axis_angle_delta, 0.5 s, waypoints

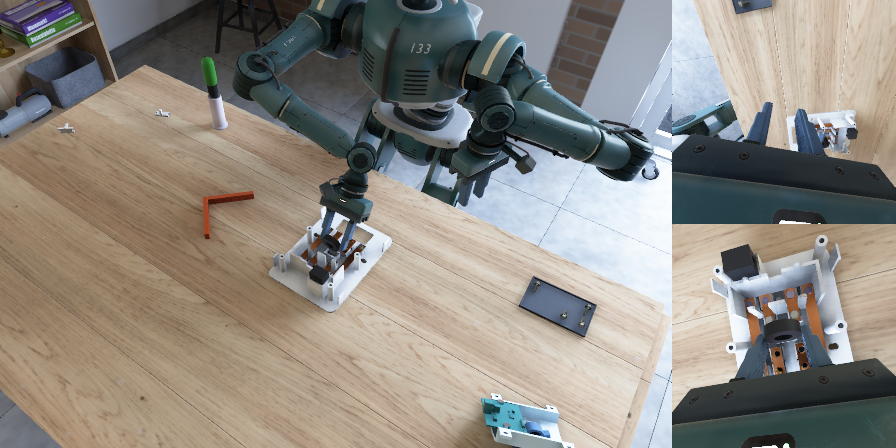R 441 53 58, 52 0 -85, -1 -100 0, 45. L 331 310 266, 0 0 -100, 94 -35 0, 31. Base. Camera 1104 520 1027, -55 -38 -75, -57 82 0

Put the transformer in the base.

right position: 0.0 0.0 -0.1; rotation: -0.77 -0.62 -0.17 0.4; gripper: 3.5
left position: 0.0 0.0 0.0
base: 0.0 0.0 0.0
